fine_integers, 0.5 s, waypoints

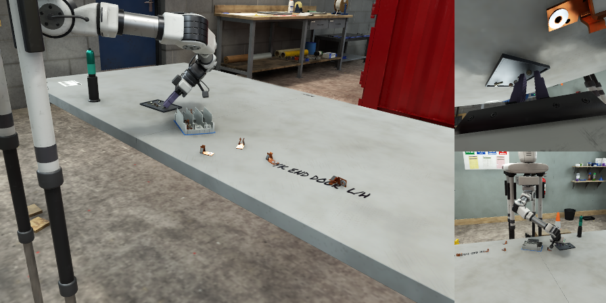R 695 150 785, -52 42 -74, -63 -78 0, 17. Base. Camera -193 -1081 1210, 65 65 -38, 72 -69 4
69531,14972,78495,-25736,9080,9866,1732,0,0,0

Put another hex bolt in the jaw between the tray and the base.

69143,15314,78000,-25698,9146,9840,32,-4,-13,0
